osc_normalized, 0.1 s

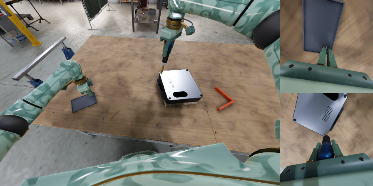R 599 -224 237, -1 -1 -100, -61 79 0, 35. L 551 256 24, 0 0 -100, 96 28 0, 7. Base. Head -9 56. Camera 165 -10 530, 56 -9 -83, -15 -99 0

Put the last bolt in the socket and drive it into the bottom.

[0.000, 0.000, 0.000, 0.000, 0.000, 0.000, 1.00, 0.002, 0.000, -0.013, 0.000, 0.000, 0.000, 0.85, 0.000, 0.000, 0.000, 0.000, 0.000]
